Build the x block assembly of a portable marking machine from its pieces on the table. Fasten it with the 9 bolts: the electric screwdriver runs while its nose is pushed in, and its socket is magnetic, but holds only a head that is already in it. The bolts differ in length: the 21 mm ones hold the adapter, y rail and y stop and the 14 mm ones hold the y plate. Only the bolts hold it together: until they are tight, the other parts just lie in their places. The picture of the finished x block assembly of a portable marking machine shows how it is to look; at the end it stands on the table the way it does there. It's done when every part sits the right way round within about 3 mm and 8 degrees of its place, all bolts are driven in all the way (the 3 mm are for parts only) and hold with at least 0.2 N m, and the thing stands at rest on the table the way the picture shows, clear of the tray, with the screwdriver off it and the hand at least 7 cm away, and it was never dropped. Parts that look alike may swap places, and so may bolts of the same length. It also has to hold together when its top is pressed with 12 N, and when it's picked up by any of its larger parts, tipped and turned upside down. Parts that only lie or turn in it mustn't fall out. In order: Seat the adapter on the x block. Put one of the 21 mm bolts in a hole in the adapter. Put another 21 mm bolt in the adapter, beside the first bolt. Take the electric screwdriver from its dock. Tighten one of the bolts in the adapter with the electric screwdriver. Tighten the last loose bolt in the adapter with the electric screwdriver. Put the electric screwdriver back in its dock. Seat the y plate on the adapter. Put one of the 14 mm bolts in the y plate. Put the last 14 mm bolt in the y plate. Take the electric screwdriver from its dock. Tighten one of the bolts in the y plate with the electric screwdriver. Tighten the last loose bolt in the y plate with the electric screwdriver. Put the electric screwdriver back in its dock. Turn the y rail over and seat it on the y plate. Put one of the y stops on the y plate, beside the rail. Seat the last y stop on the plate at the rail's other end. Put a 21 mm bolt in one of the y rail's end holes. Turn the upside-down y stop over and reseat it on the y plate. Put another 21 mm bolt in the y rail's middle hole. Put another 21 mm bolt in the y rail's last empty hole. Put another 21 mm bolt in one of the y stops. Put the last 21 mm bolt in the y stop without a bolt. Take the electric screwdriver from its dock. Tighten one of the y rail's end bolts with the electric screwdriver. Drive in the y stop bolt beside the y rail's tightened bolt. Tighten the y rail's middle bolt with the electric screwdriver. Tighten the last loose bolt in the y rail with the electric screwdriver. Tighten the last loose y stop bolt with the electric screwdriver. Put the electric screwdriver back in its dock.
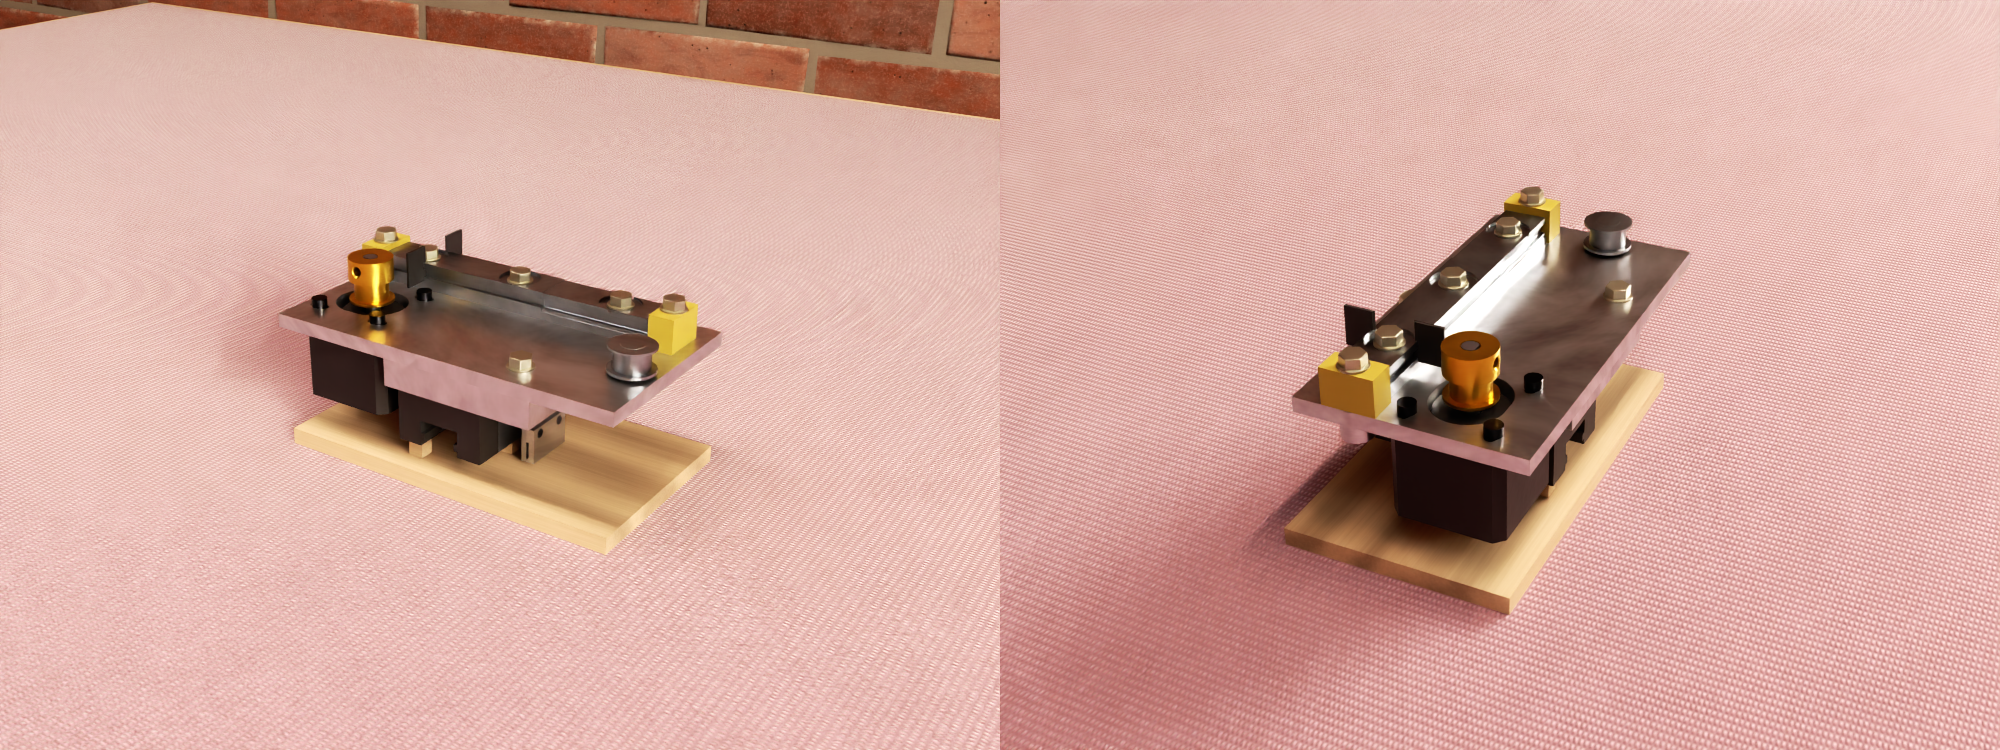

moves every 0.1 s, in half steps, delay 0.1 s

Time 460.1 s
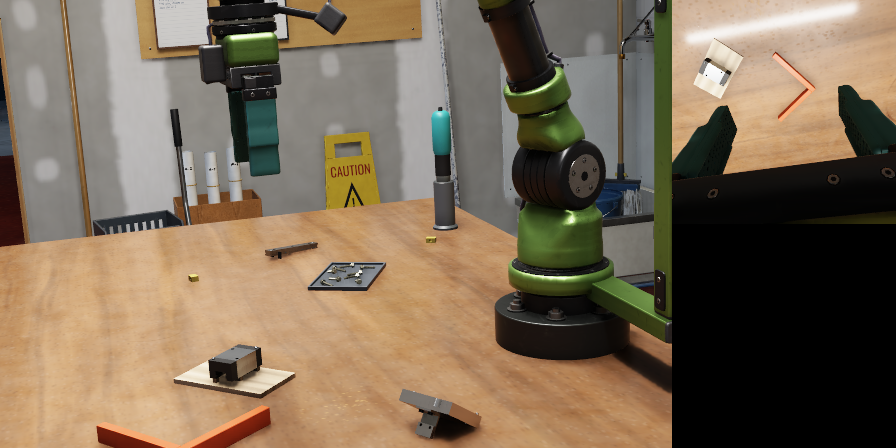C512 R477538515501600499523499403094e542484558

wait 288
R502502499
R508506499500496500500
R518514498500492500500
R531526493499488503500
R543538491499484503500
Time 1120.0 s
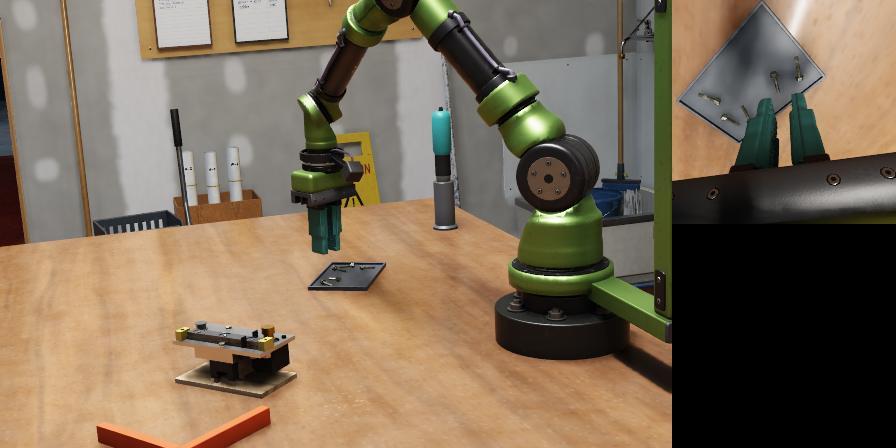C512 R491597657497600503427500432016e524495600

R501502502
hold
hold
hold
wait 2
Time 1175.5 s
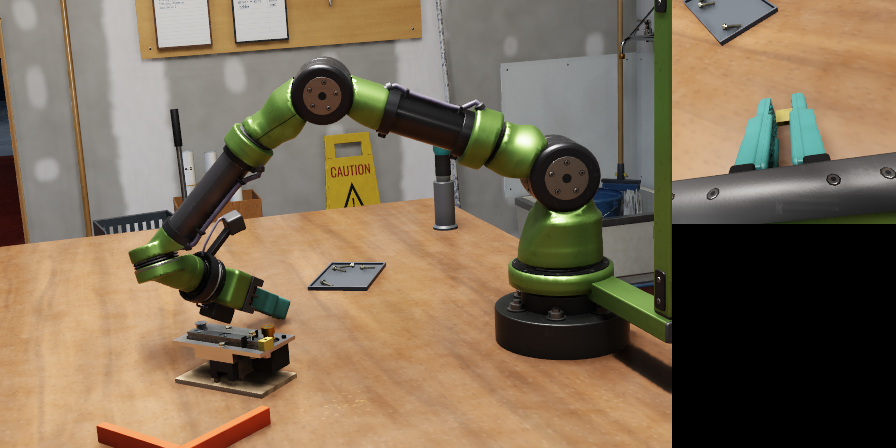C512 R473606613563550559568499427016e495525573

R500504500
R500504500
R498506501
R498508501
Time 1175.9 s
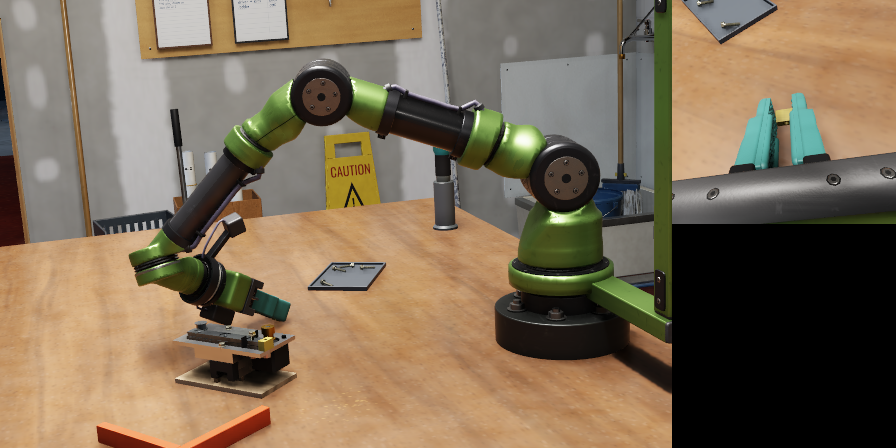C512 R473607613564550559568499427016e494526574

R500500500
hold
hold
hold
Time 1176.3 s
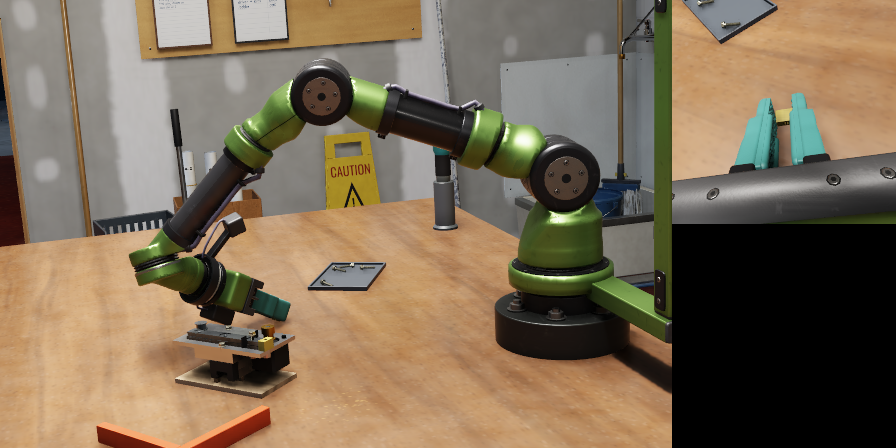C512 R473607614563550559568499427016e494526573

hold
hold
hold
hold
R500500500500500500533
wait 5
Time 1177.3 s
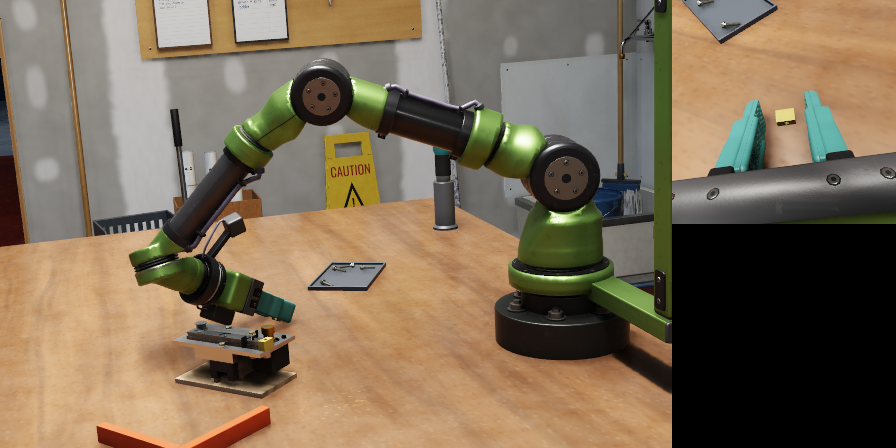C512 R473607614563550559568499427045e494526573

hold
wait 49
R495498498
R492494495501502504500
R491490493502508510500
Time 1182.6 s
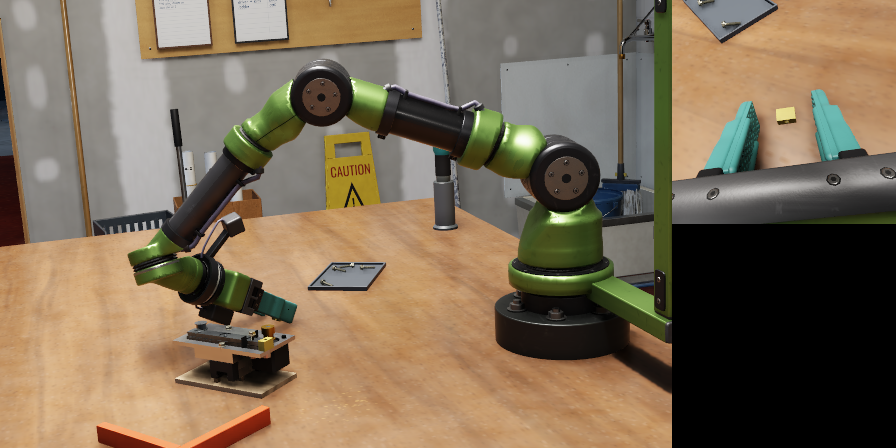C512 R473606613563551559568499427049e494526573

R494488494501516521500
R498488494501524532500
R501486497502530542500
R504488501502538548500
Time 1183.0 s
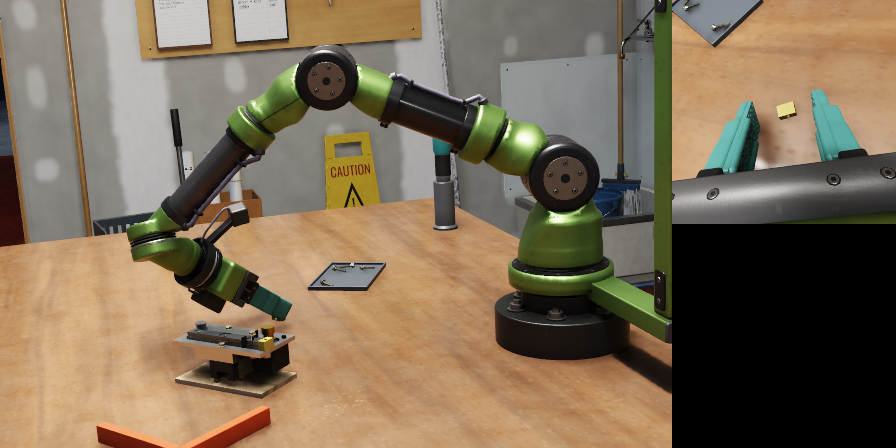C512 R472604612561561551557512418049e496521575

R507490502501544551500
R506490504499548549500
R503490503496550548483
R505492502495554546500
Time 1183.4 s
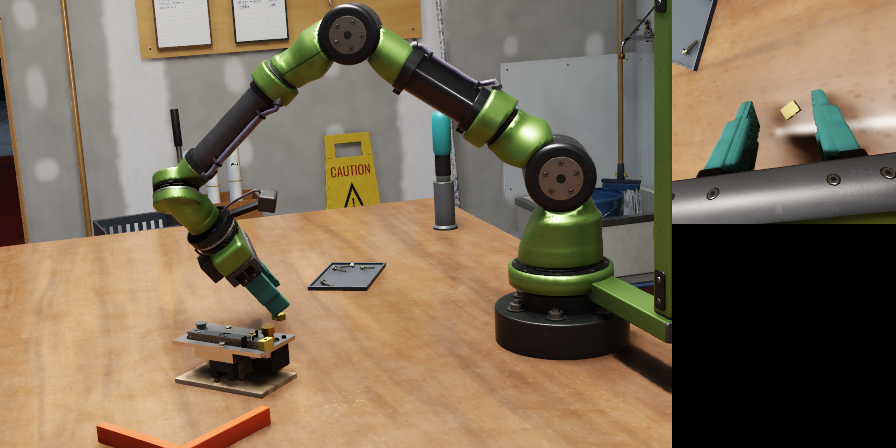C512 R473602612548581533520526406049e505509582

R505494502494556543500
R503496503491556539500
R503496503488558536500
R503496503487560534500
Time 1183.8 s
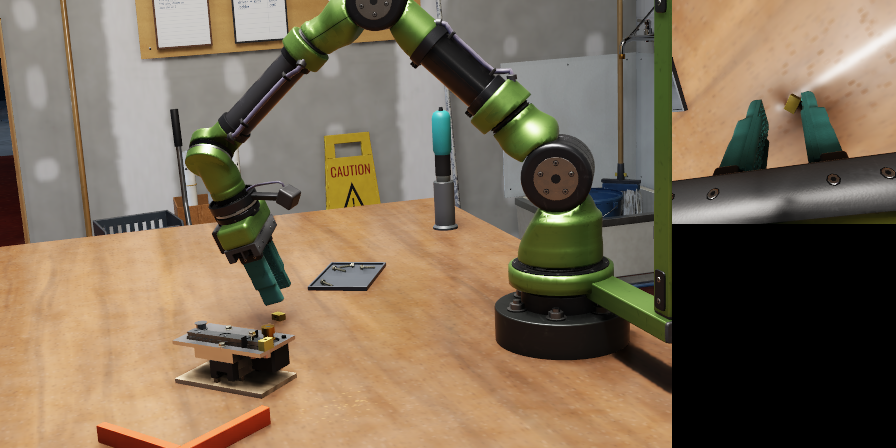C512 R473600613530595512473520406032e514500588

R503496503484560531500
R503498503480560528500
R503498503477560525500
R503500501474560522500
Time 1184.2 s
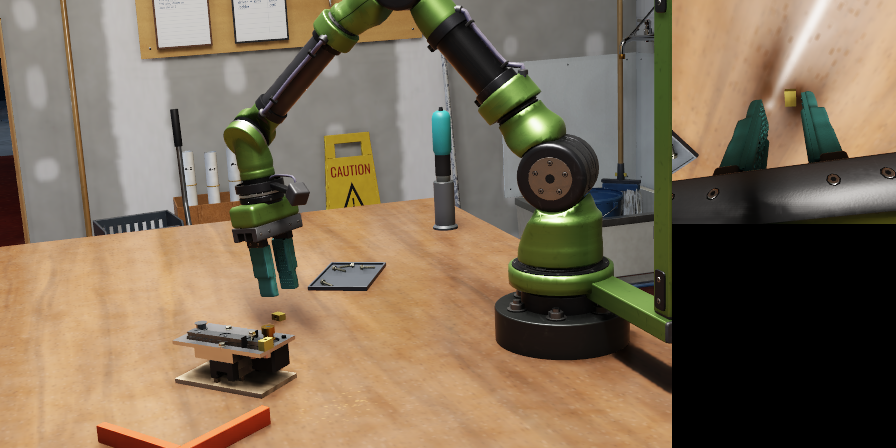C512 R474600614509599490432499427032e523494594

R503500501471560521500
R503500503468560518500
R504498505465558515500
R503498503462556512500e509504520
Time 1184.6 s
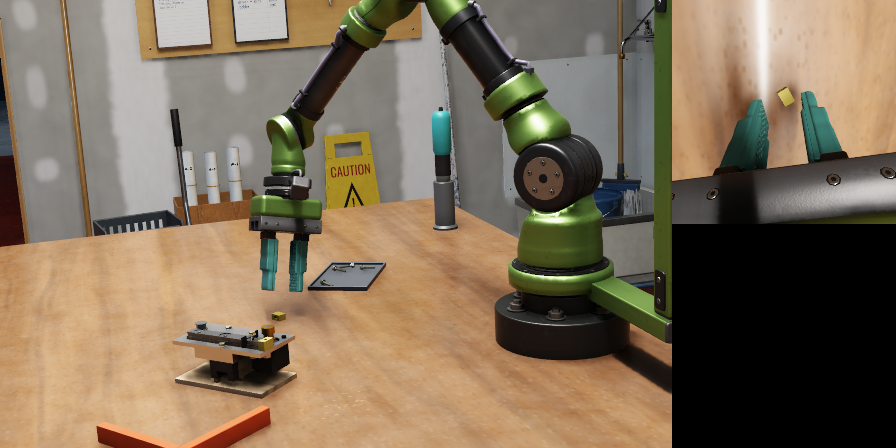C512 R474600614486594470409476467032e530492600

R503500503459556510500e495508510
R501502504458554509500e488514513
R502502506455552505500e487518522
R504504505451548505500e480526526
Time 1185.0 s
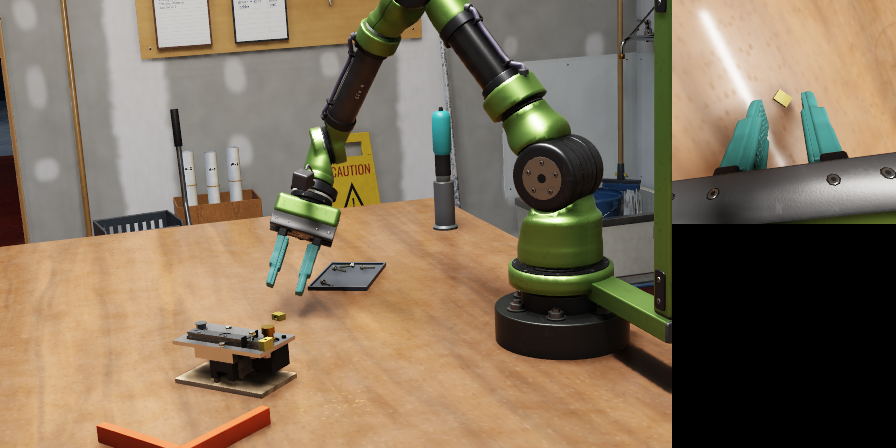C512 R475600616464581454407467514032e530494604

R504504505448546504500e477532530
R504506505448544502500e473538531
R504506505445540501500e468546530
R504508505449534499500e472548534
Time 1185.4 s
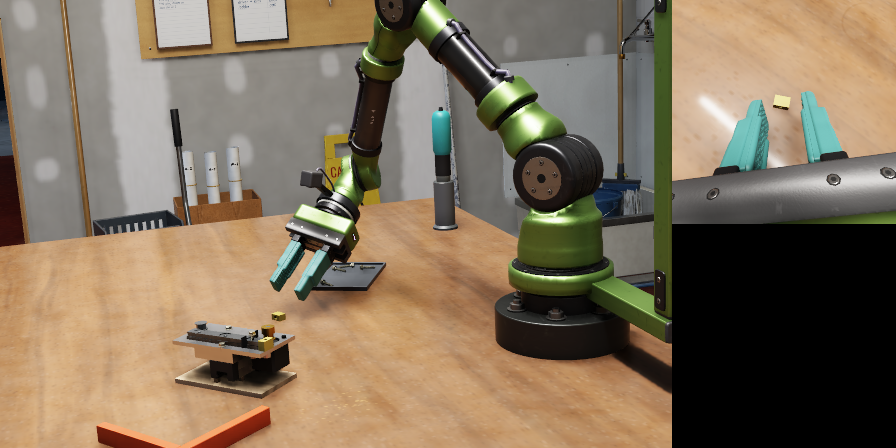C512 R476601617445560442419479555032e525500610

R502508506457528498500e477544530
R502506506468520499500
R501504504478512499500e486524514
R501500502489506500500
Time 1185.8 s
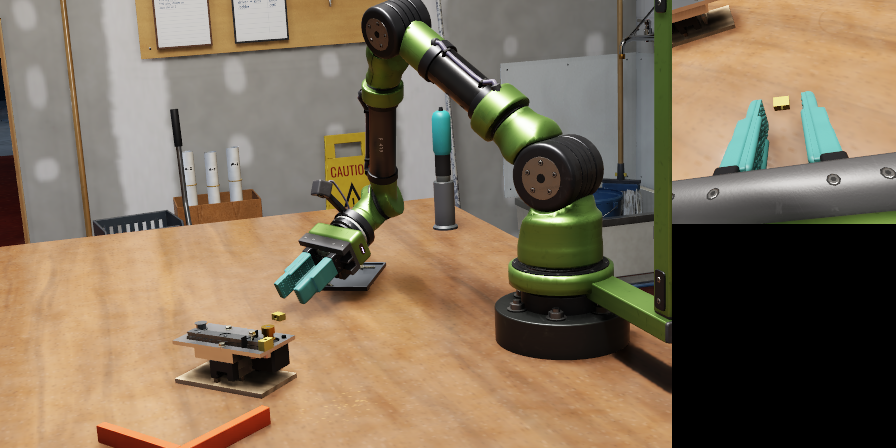C512 R476602618434543438431498572032e521509616

R500500500496502501500
hold
hold
hold
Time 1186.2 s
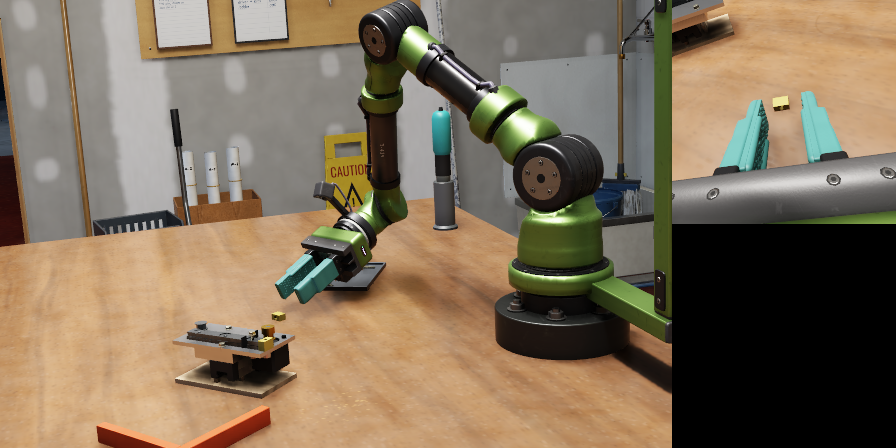C512 R477602618433541438432500573032e520511617

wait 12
R499500496
R494500489
R488502483
R482504481
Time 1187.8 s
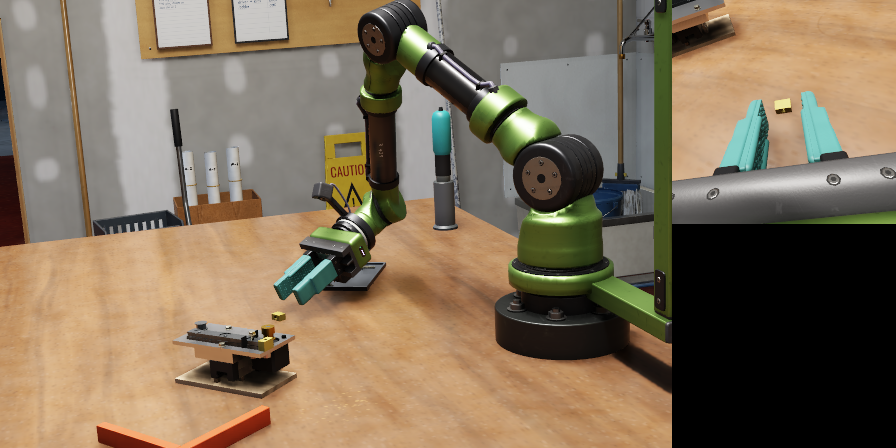C512 R476602617433541438432500573032e519511616

R484508478500498500500
R484512478
R488514485
R495514491
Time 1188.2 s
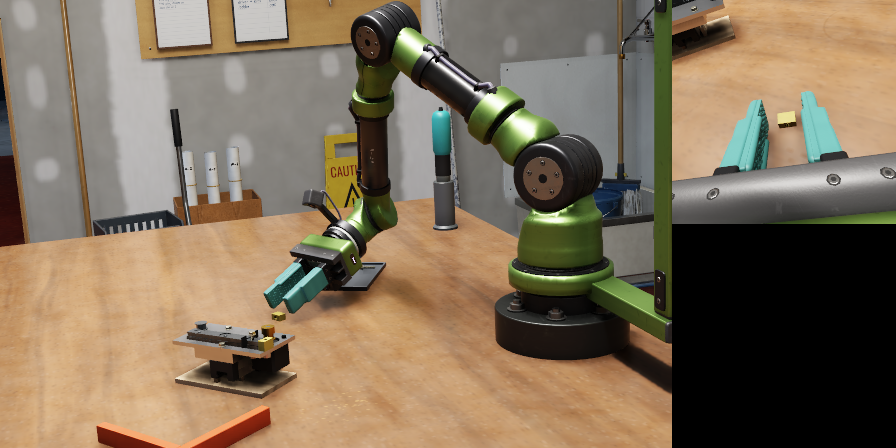C512 R472604612433541437431500573032e517511614

R499512496
R499508498
R500504500
hold
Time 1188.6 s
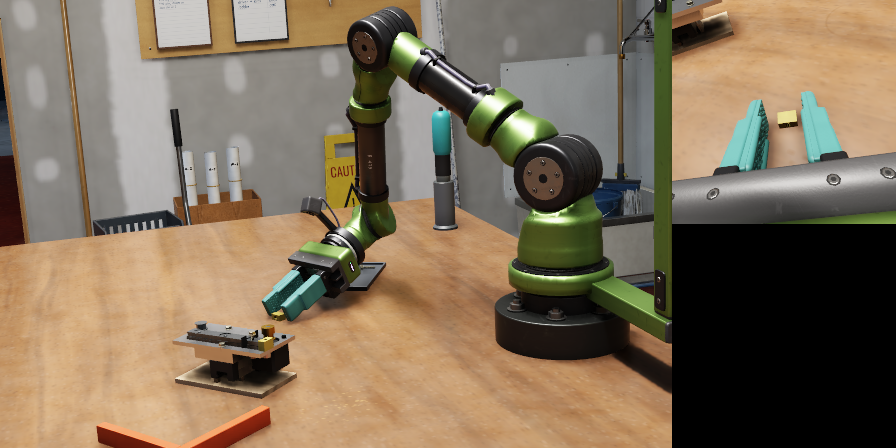C512 R472606612433541437431500573032e516513614

R500500500500500500468
hold
hold
hold
hold
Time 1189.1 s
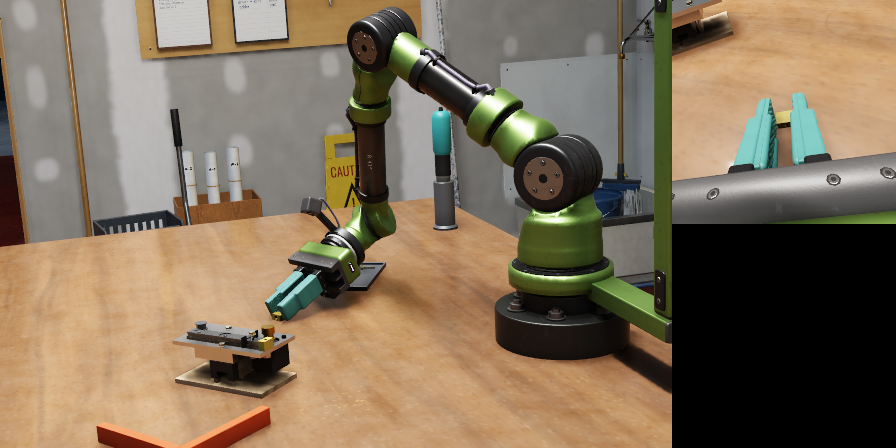C512 R472606612433541437431500573017e515513614

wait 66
R500492500
R500480500499500498500
R498468494497500492500
R493462488496500484500
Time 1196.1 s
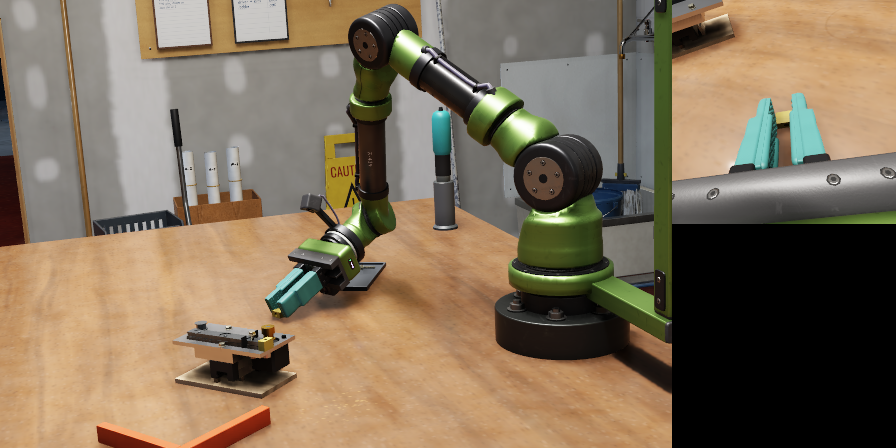C512 R472605612434541437432500573016e516511613

R484460478494502470500
R477460470490504459500
R470466458488506449500
R467472450489510440500
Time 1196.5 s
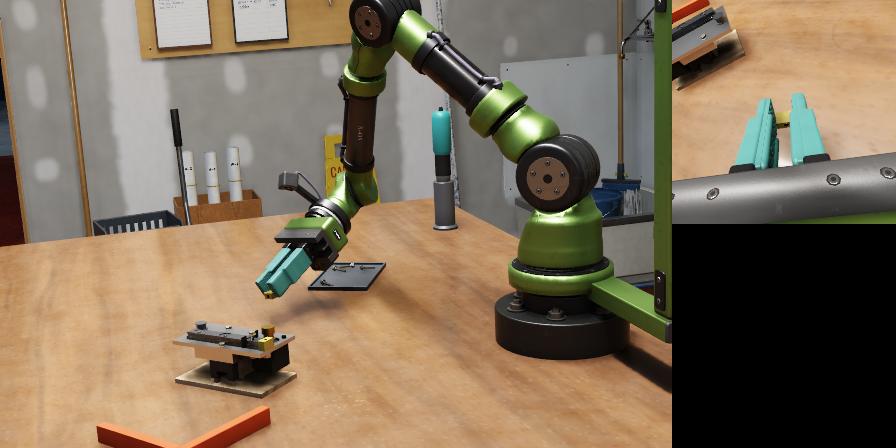C512 R469596607442550436434517573016e516503602

R467480444492512435500
R467484444493516434500e481494418
R465486445498520435500
R464488443502520435500
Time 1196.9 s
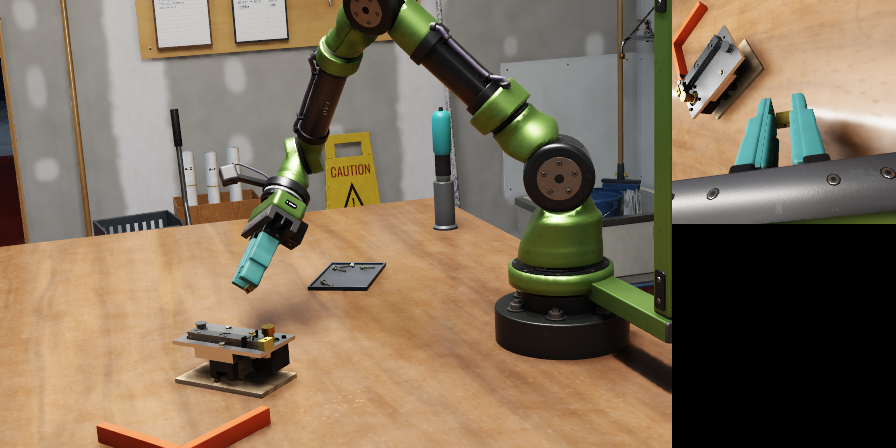C512 R462591596464568436456548576016e514499585

R465488445507522436500
R467488444511526436500
R467490444519528440500
R469490443522528443500
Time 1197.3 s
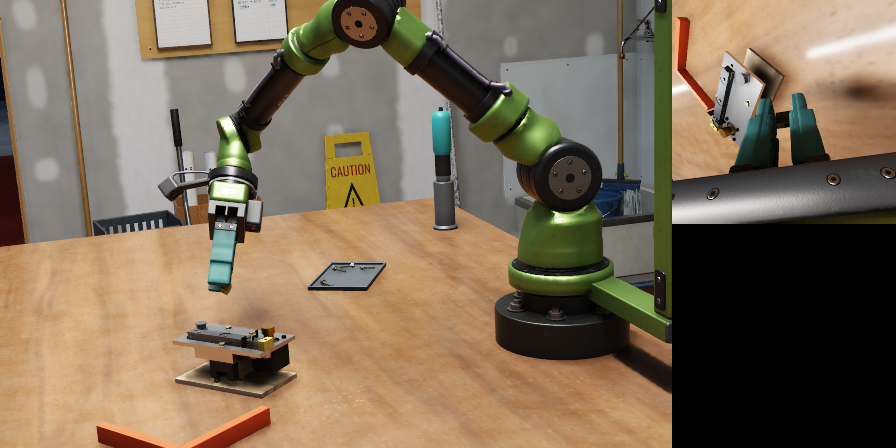C512 R455589584490582443494556582016e510502570

R469492443525530446500
R469496443530532449500
R471502444534532454500
R475506449534528460500
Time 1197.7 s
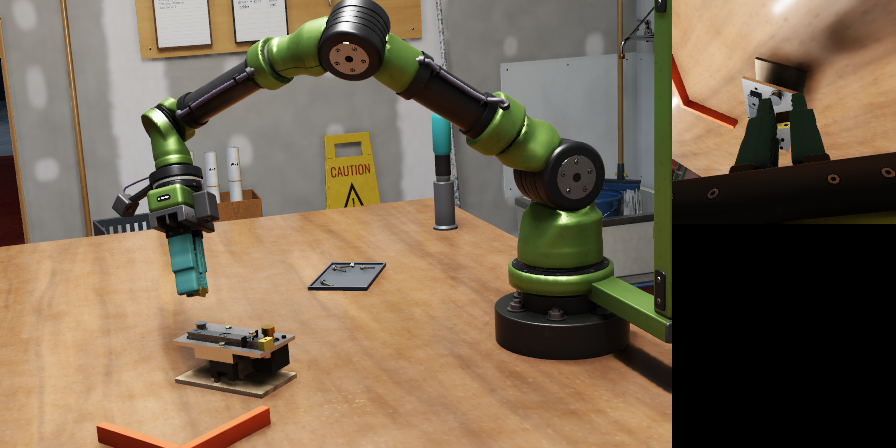C512 R448587571515590460531534589016e504511558

R480514456529524468500
R488522466522518477500
R494526477514512486500
R499526485
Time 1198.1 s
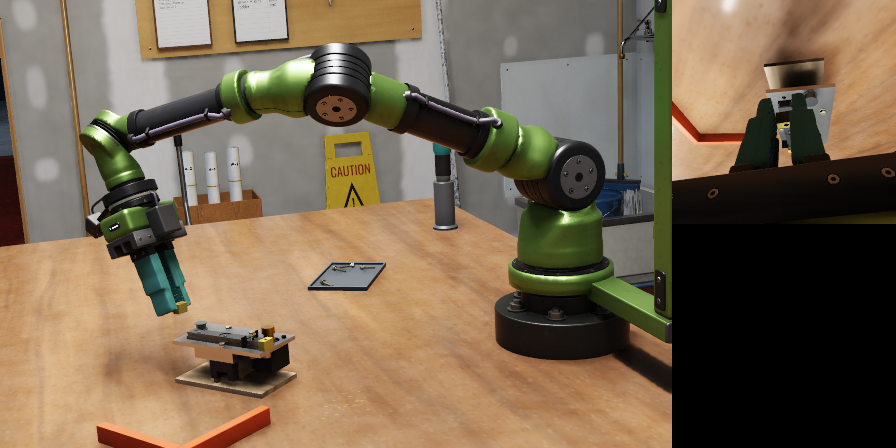C512 R444590562531592476551505586016e499523552

R502522493502502499500
R504518499
hold
R500502500
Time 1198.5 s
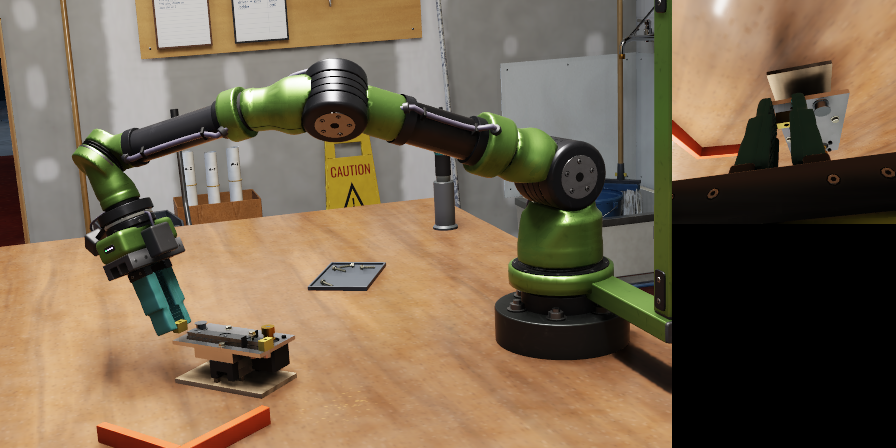C512 R444595560533592478554501584016e498526550

hold
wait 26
R500502500499500498500
R501504497
R503506497
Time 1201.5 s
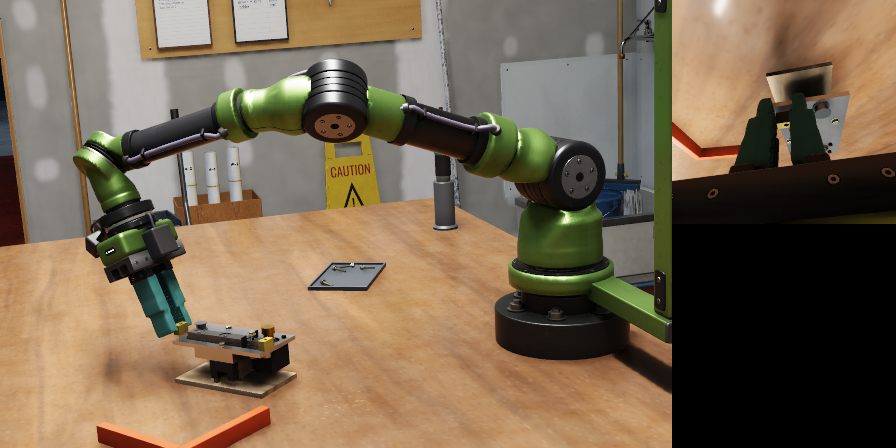C512 R444595560533592478554501584016e498527550

R503506497
R501504497
R501504497
hold
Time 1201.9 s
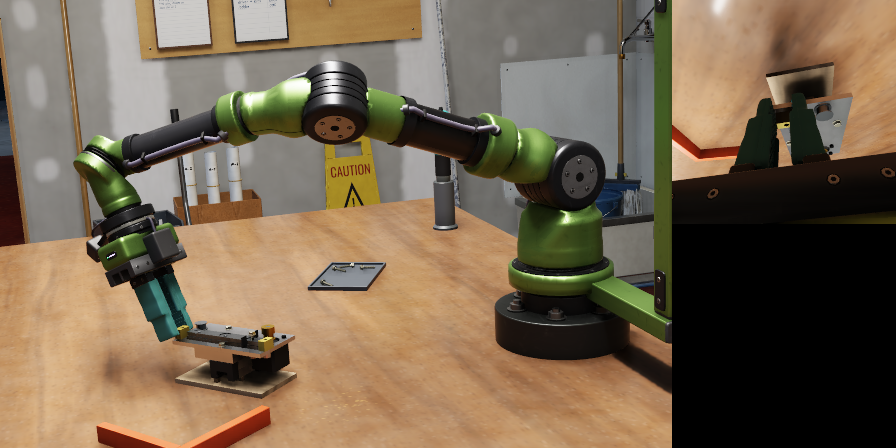C512 R445596559534591478554501584016e498527549

R502504499
hold
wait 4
R500502500502500499515
R500502500502500499504
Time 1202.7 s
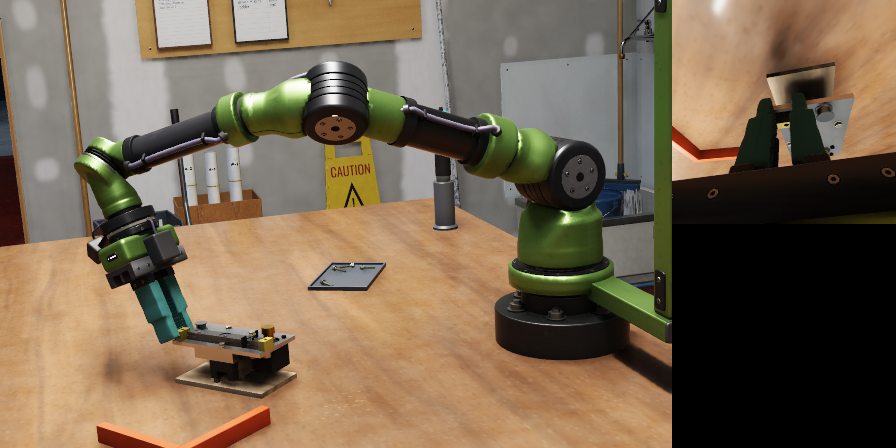C512 R445596559534591478554501584016e498527549

R500502500500500500500
hold
hold
hold
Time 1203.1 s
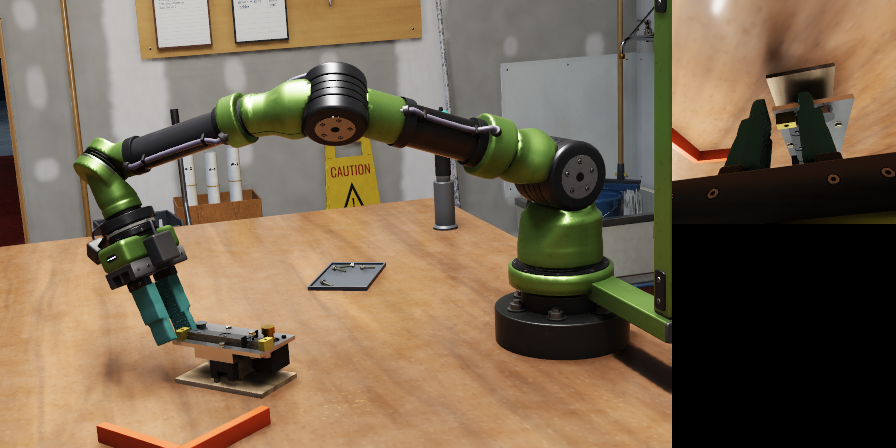C512 R445597559534591478554500584021e498527549

hold
hold
hold
hold
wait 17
